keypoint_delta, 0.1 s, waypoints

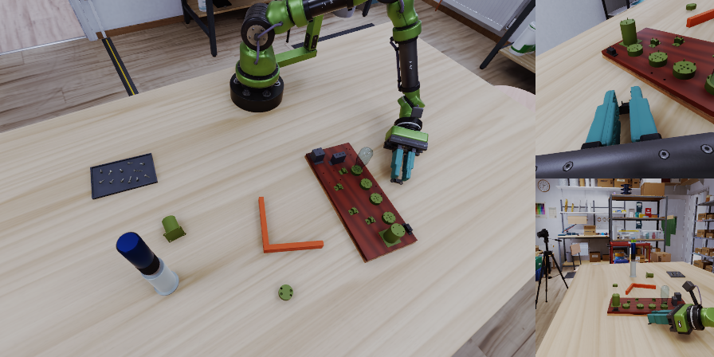R 383 556 408, -25 30 -92, -97 0 26, 17. Camera 588, 6 83 56, 100 -7 0

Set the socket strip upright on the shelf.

R500506500484500504516500496
